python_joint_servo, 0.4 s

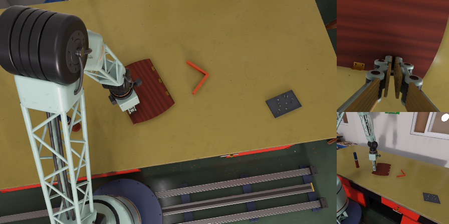R joints 20 31 136 -2 12 -130, 521 -177 38, 0 -1 -100, -92 -38 0, 6. Torso joints 25. Base. Camera 107 -308 1235, 30 -3 -95, -13 -99 -1
arm.servo_j([0.343, 0.545, 2.378, -0.027, 0.214, -2.273])
arm.gripper.move(0.006)
torso.move(0.025)
base.move(0.000, 0.000, 0.000)

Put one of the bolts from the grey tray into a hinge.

arm.servo_j([0.339, 0.546, 2.381, -0.056, 0.208, -2.241])
arm.gripper.move(0.022)
